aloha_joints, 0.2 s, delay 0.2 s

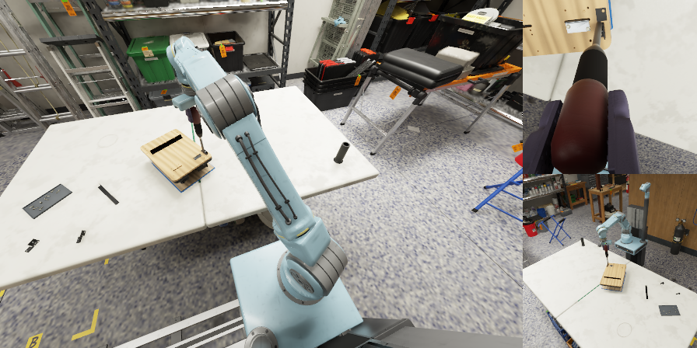R joints -26 41 -21 58 -12 98 123, 656 184 289, 2 7 -100, 57 -82 -5, 34. Torso joints 452. Base. Camera 11 159 673, 59 -21 -78, -34 -94 0
[-0.453, 0.724, -0.373, 1.010, -0.207, 1.707, 2.143, 0.47, 0.452, 0.000, 0.000, 0.000]

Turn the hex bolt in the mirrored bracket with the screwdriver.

[-0.451, 0.720, -0.375, 1.017, -0.194, 1.700, 2.164, 0.35, 0.452, 0.000, 0.000, 0.000]
